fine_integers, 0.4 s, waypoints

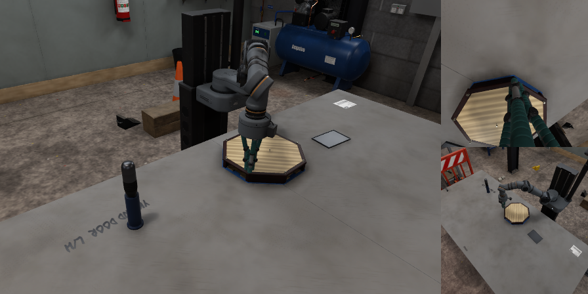R 557 -333 65, 0 0 -100, -16 -99 1, 6. Base. Camera 1183 -1043 715, -63 58 -52, 66 75 4
55720,-33337,6544,31265,-2531,-57,600,0,0,0

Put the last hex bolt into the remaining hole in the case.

55395,-33029,6174,31265,-2531,-59,406,0,1,0
